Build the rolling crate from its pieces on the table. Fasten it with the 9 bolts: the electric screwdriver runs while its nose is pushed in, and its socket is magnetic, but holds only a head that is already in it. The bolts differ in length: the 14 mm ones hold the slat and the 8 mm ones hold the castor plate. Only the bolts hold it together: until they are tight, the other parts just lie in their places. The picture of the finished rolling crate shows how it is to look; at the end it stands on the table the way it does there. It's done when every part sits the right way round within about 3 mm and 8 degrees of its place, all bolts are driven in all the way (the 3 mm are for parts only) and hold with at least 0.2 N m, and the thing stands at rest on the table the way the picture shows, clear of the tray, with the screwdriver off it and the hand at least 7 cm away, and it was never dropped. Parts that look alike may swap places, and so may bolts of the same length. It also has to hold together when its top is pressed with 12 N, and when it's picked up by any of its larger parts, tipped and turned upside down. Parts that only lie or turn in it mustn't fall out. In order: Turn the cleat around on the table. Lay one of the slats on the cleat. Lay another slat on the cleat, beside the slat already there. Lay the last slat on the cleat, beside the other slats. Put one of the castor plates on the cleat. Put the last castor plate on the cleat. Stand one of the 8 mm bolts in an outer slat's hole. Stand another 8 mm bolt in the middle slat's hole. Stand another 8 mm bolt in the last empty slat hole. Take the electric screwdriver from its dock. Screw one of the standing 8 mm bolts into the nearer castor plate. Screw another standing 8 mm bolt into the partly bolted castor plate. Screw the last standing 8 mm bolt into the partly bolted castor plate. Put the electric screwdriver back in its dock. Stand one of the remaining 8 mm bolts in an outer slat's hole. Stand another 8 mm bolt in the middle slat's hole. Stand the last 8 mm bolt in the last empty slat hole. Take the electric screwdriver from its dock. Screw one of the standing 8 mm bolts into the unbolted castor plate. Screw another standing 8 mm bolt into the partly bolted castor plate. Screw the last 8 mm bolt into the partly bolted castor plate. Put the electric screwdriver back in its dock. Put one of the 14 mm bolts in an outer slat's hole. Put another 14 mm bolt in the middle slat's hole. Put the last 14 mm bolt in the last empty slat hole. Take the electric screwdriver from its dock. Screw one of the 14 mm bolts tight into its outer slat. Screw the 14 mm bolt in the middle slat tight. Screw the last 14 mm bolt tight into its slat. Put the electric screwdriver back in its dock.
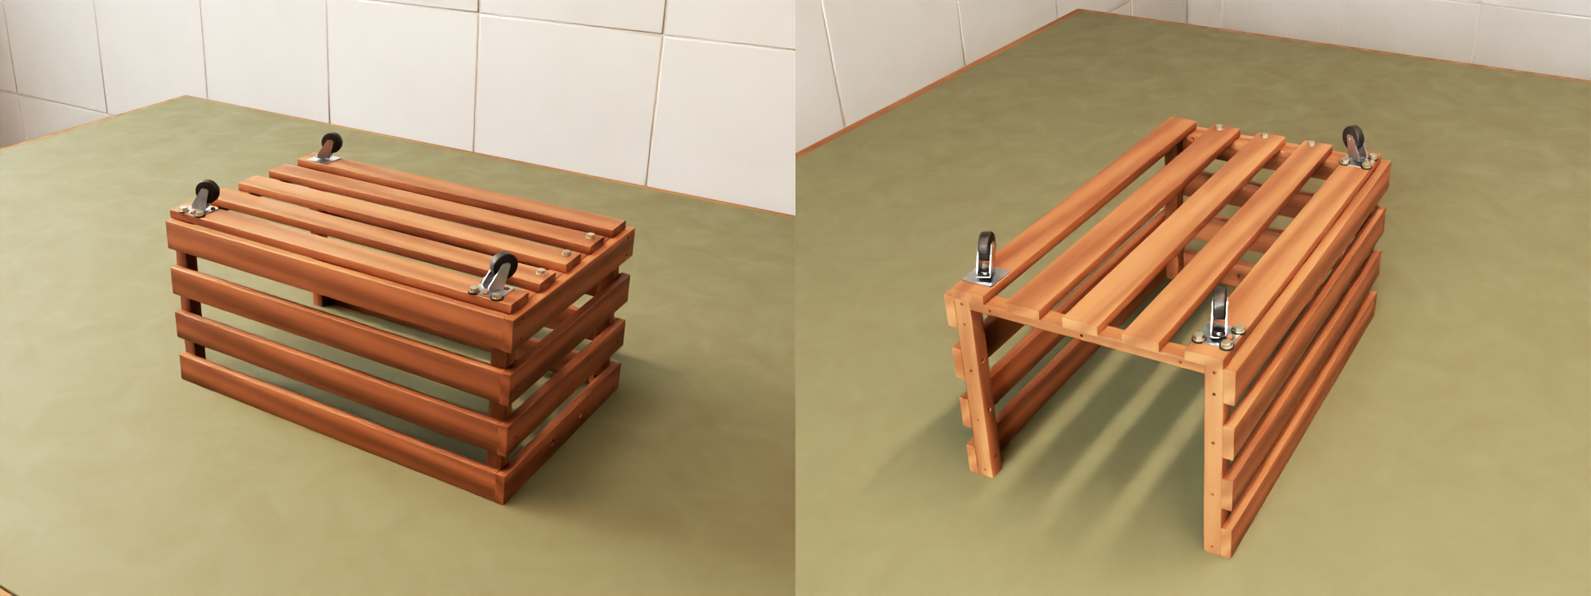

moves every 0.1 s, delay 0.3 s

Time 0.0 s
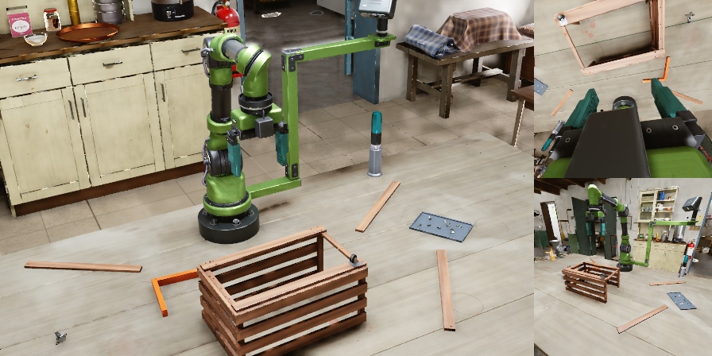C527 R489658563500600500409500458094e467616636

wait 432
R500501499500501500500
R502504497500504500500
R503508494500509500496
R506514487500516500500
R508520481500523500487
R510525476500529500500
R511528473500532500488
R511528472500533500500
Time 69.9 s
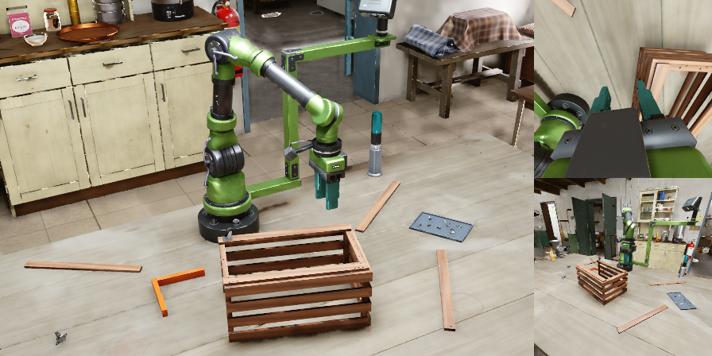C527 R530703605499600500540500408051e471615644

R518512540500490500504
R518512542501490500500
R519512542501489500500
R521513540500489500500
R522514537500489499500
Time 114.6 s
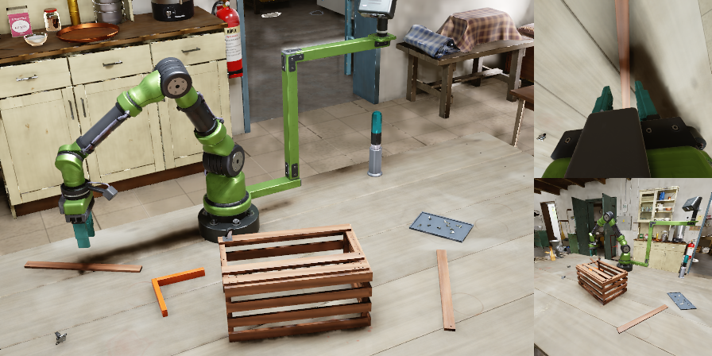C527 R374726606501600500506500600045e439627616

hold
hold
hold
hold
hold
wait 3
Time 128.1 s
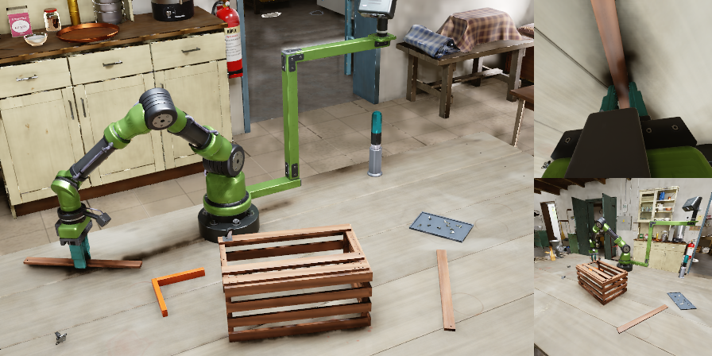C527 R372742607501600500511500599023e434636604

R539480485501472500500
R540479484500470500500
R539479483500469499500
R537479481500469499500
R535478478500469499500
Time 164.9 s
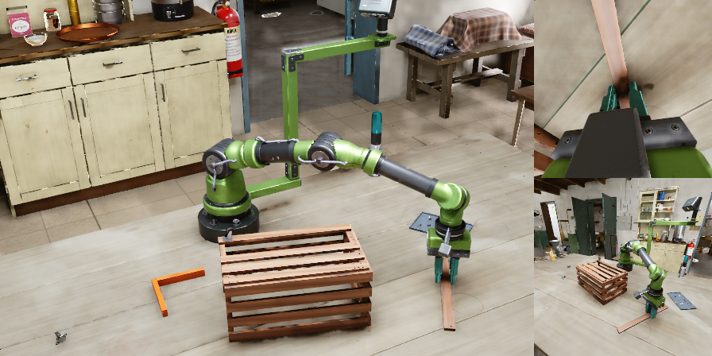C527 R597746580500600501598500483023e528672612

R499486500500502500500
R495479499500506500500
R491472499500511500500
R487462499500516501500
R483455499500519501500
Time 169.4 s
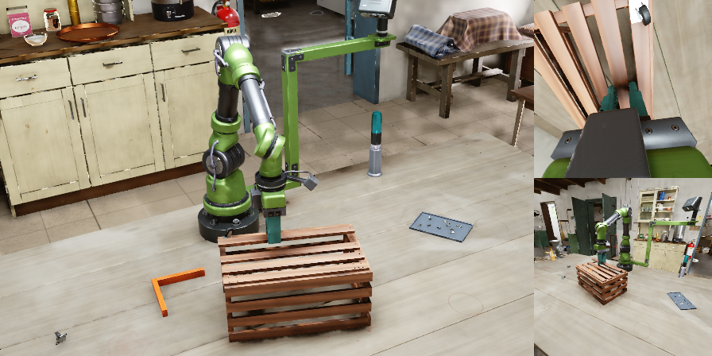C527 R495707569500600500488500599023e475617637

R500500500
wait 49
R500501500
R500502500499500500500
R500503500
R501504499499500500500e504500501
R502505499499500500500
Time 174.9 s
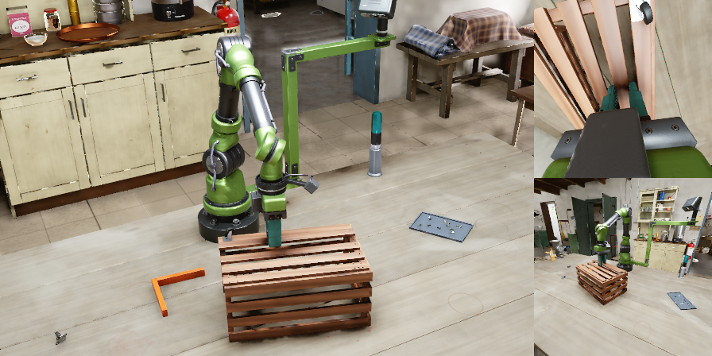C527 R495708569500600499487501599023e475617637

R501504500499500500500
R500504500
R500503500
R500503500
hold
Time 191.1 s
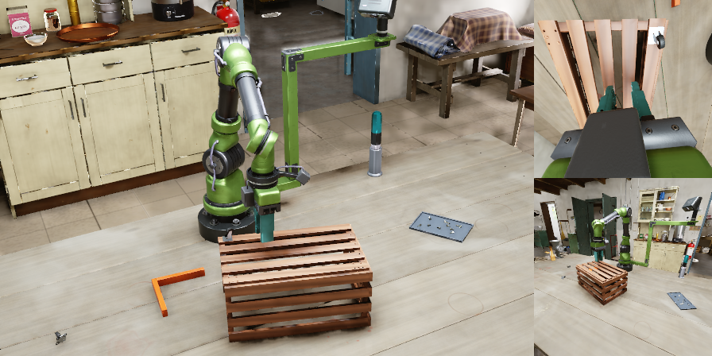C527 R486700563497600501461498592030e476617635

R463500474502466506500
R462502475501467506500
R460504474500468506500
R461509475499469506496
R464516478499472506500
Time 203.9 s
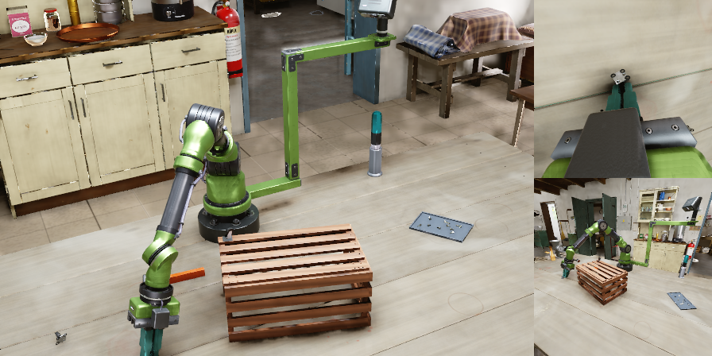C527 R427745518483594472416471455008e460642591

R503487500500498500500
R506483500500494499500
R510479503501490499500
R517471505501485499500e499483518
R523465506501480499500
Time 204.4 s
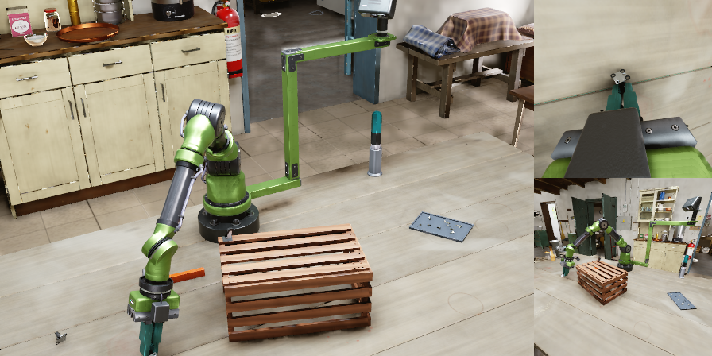C527 R428739518483594471417471453008e460638594

R528462508502478498500
R528462511502478498500
R528462512502477498500
R528463511502477499500
R528464512503477500500
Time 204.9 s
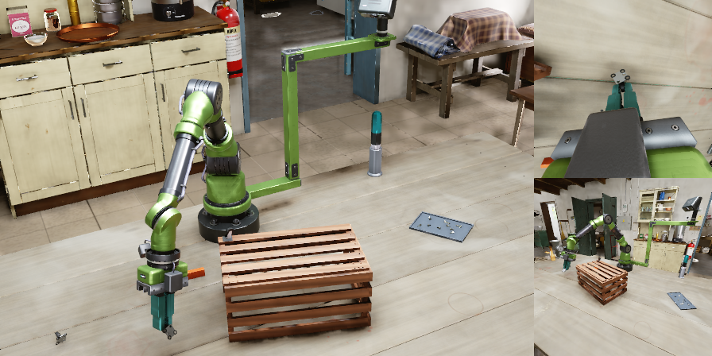C527 R440721521496595469436474428008e459628606

R530467515504476503500
R531470516504475508500
R532474516505474513500
R532481518505473518500
R532488519503473521500
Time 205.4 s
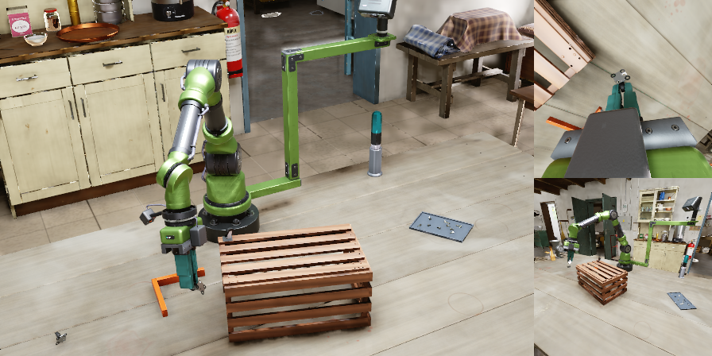C527 R455702529506597475475477406008e461622618

R533493518500473523500
R535496517498472523500
R536497517495472522500
R536498517493473522500
R536497519490474521500
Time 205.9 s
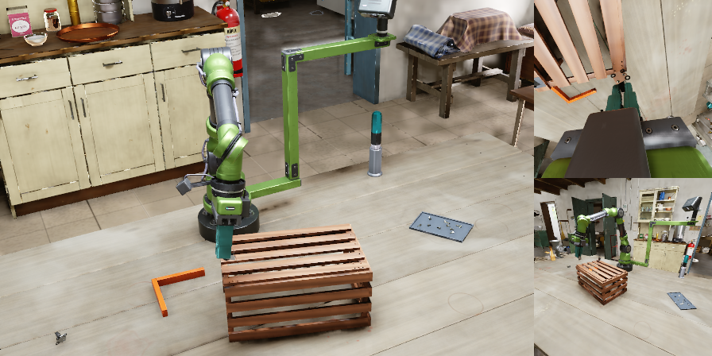C527 R473694538481595476532483407008e468618627

R536496520488474519500
R537497521485473518500
R538498522484473516500
R537498522482475514500
R536497522480477512500
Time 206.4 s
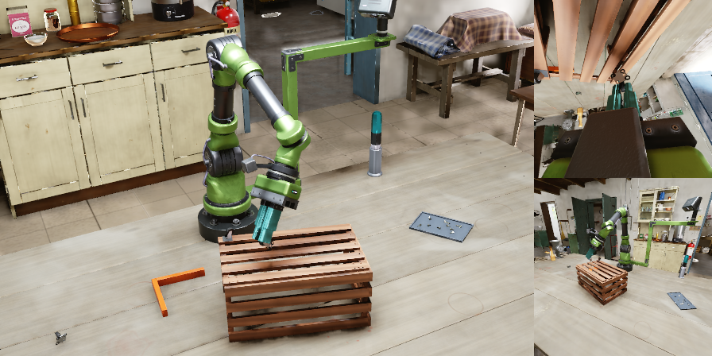C527 R492692549466577446578491438008e470616639

R535498523480481511500
R534498524479487509500
R533498524478493508500
R532498526477498507500
R531502529477502506500
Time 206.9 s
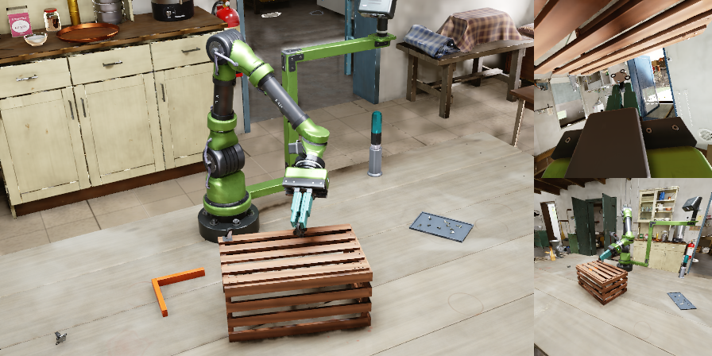C527 R512691562481543412597497478008e473616642

R529506531477503505500
R525509529478503505500
R520510525481503504500
R514508518487502503500
R508505511492501502500
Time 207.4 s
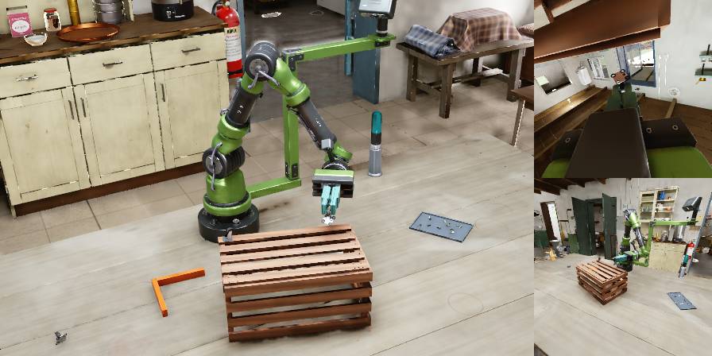C527 R529692578480501402598499480008e503627633

R504503505
R501501501499500500500
hold
hold
hold
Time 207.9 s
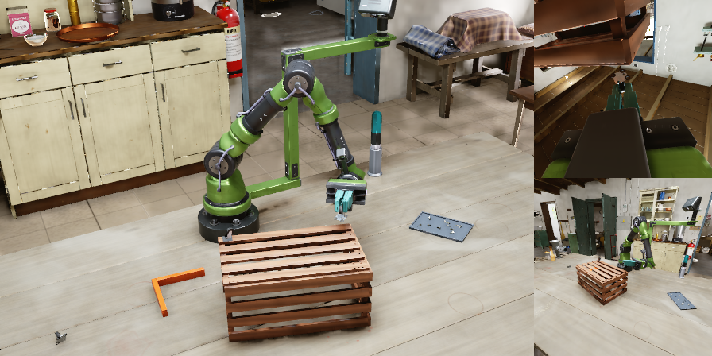C527 R535696585478483404597499478008e514635637

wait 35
R500501500
R500503500
R501507501
R501511501
R501511501
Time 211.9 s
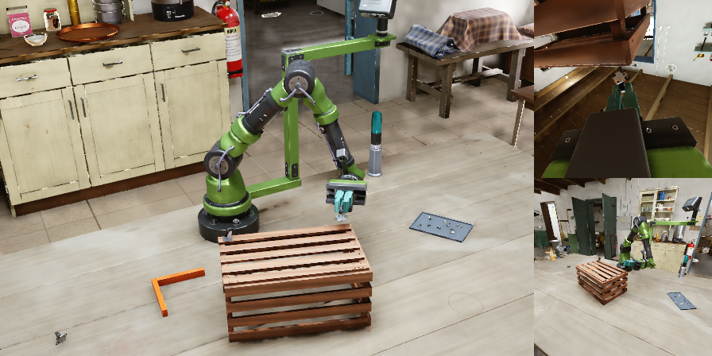C527 R535696585478483404598499478008e514635637

R500509500e507506505
R500506500
R500503500
hold
hold
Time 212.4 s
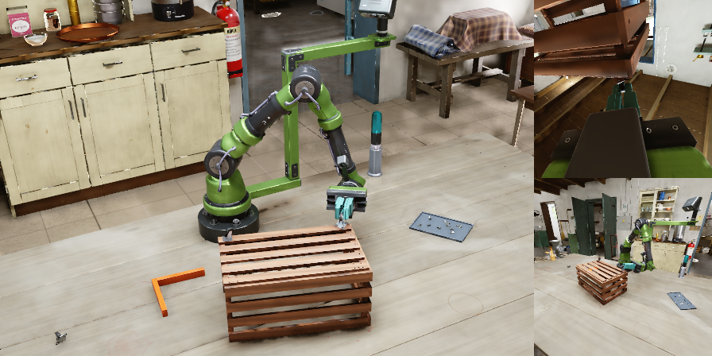C527 R535701585478483404598499478008e518639638

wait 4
R500500500499500500515
R500500500499500500512
hold
hold
hold
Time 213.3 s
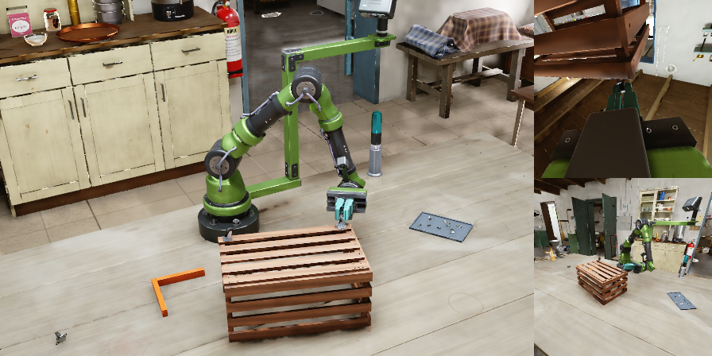C527 R535701585478482404598499478012e519639638

hold
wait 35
R500500501
R500498502
R500495504
R501491505
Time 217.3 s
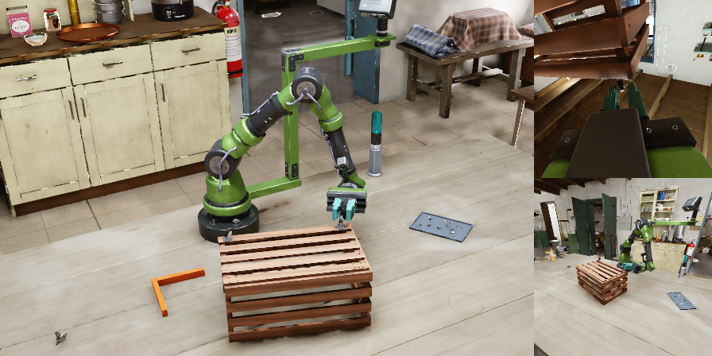C527 R535701585478482404598499478020e519639638

R502487507
R503484509501500500500
R502483509504500500500
R501486506509500498500
R500490502516500496500
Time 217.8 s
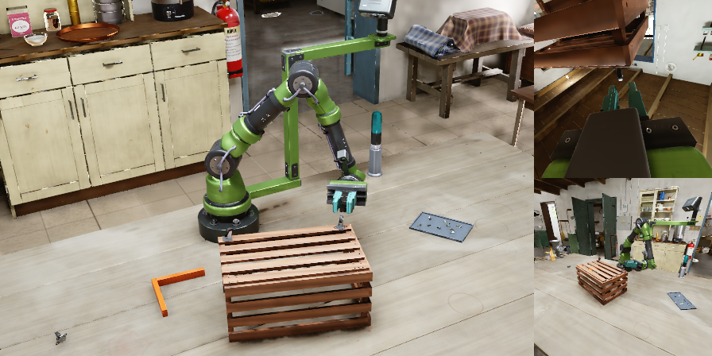C527 R536696589478483404598499478020e515635641

R499494497523501494500
R499497494529501493500
R499500494533501492500
R499501495535501491500
R499502497536500491500
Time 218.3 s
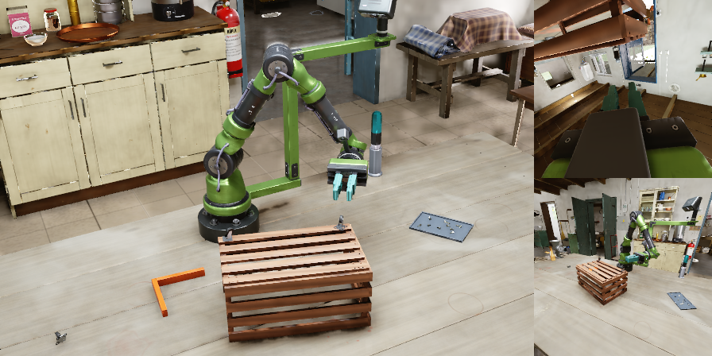C527 R535691589477518404597499477020e496623639

R500503498536500491500
R501504499536501491500
R501505500535501490504
R501505501535501490500
R501505501534500491500
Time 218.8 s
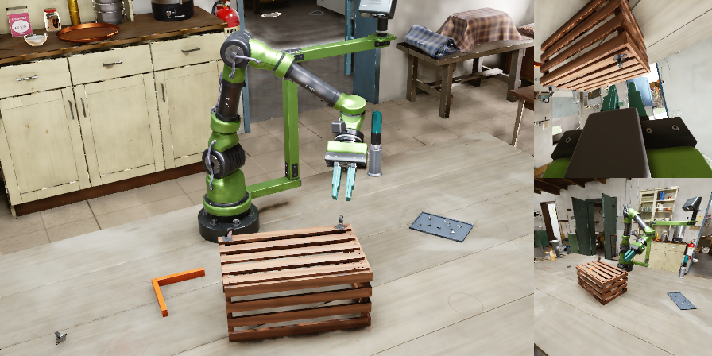C527 R535692587483576438597501475020e476616642

R501505501531500492500
R501505502525500493500
R501504501517500495500
R500503501510500497500
R499502501504500499503
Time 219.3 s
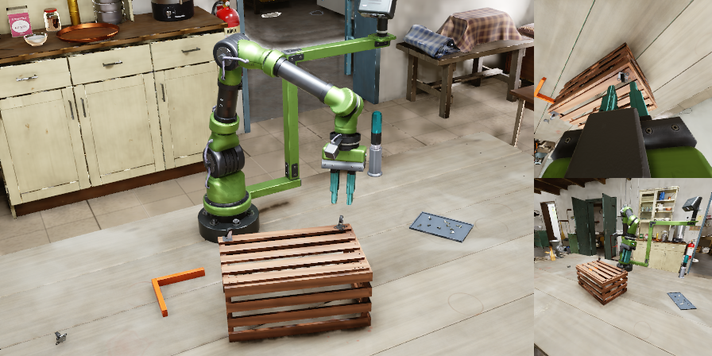C527 R535694587497600491597501475024e475617635

R500501500
R500500500500500500500
hold
R500500500500500500503
R500500500500500500503
R500500500500500500494
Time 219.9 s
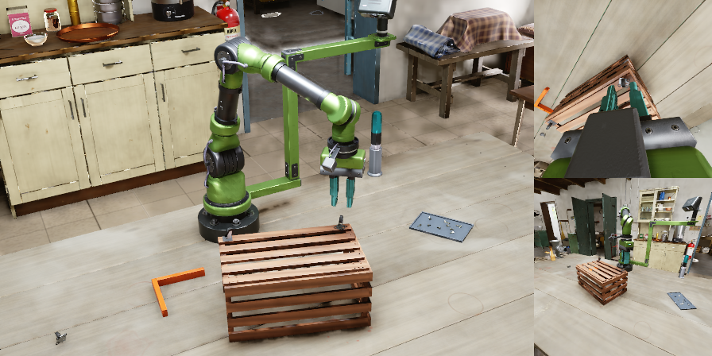C527 R535695587500600500597500475024e476618633

hold
hold
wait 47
R500503500500501500500
R500506499
R500511499500501500500
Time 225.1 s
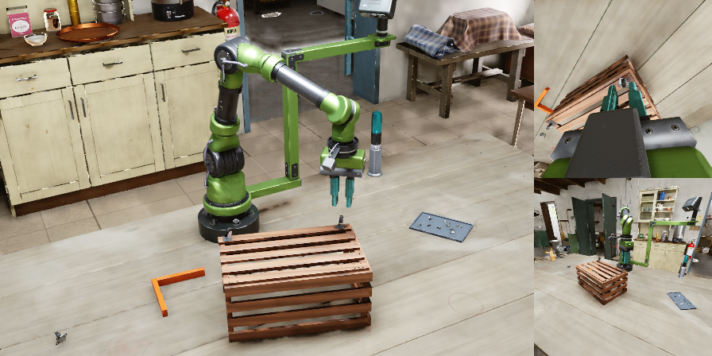C527 R535695587500600500597500475022e476618633

R500516499500502500500
R500517500
R500516500500501500500
R499512500
R499507499
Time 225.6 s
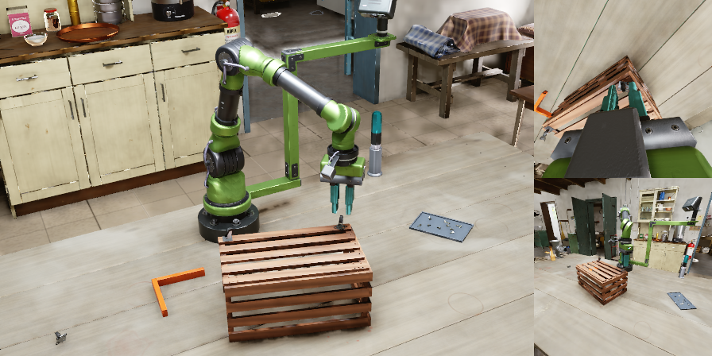C527 R535702587500600500596500472022e477618631

R500504499
hold
hold
R500500500500500500478
hold
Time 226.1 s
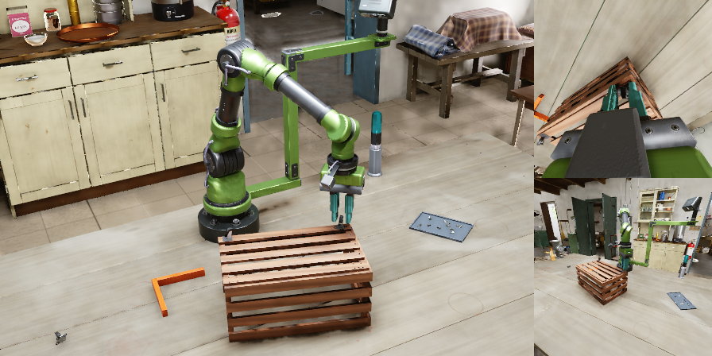C527 R535706587500600500596500472022e478619630

hold
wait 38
R500499500
R500497500
R500495500
R500494500
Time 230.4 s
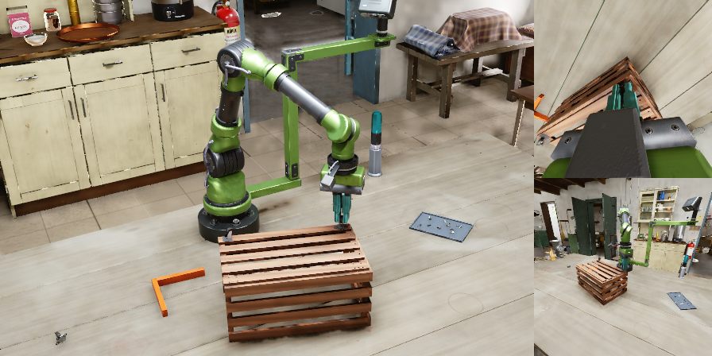C527 R535706587500600500596500472008e478619630

R499492500
R498490498
R493491494500503500500
R487493491500505500500
R481495485500507500500
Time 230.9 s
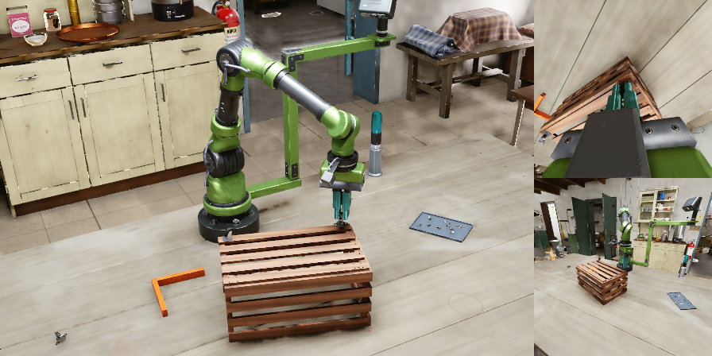C527 R535702587500600500596500472008e477618631

R475498477500510500500
R470500473500512500500
R468501473500513500500
R469500474500513501500
R470498474500512501500
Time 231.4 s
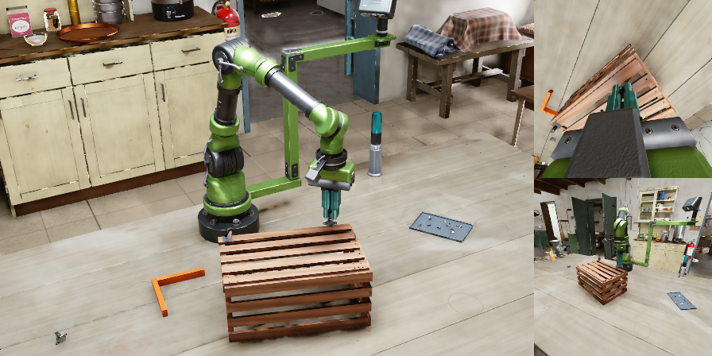C527 R525699578500600500591500459008e474618631

R469498474500512500500
R467499473499513500500
R467500474499513500500
R467499474500513500500
R467499475500513500500
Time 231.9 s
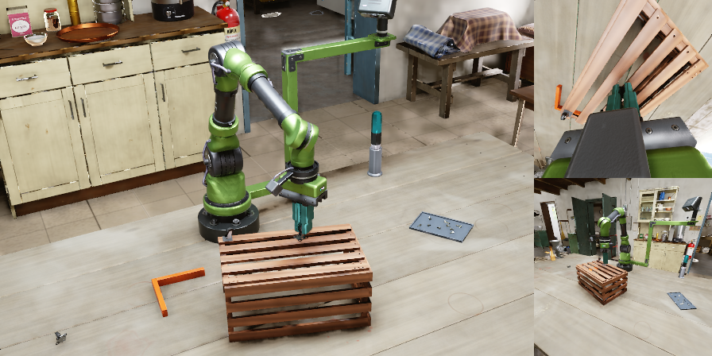C527 R508699564500600501579501439008e471618627

R467499475500513500500
R468499474500512500500
R468499474500512500500
R471499476499512500500
R476499479499510500500
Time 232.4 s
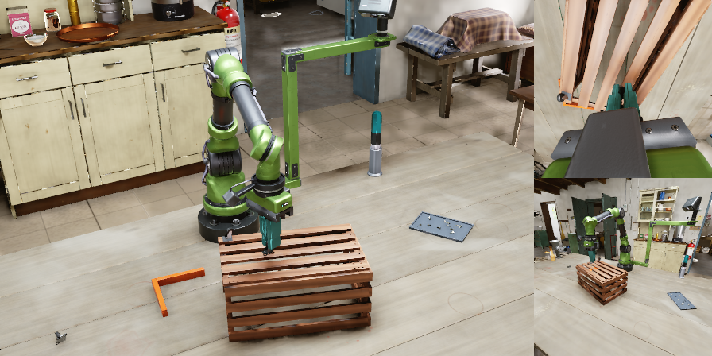C527 R490699549500600501562500421008e469621620

R481499485500508501500
R487500490500505501500
R493500495
R497500498500501500500
hold
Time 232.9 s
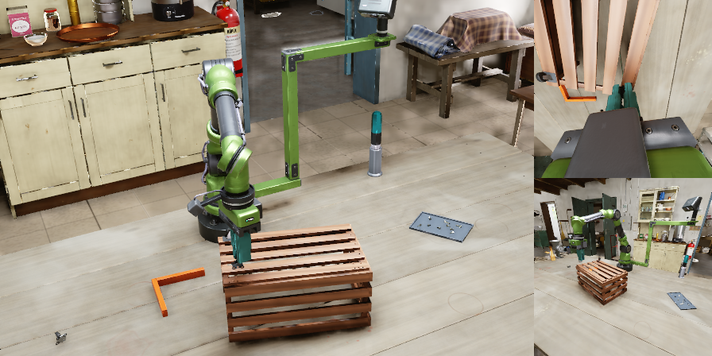C527 R477698538500600500546500411008e467624613

hold
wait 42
R500501500
R501504500
R501508501
R500512501501499500500
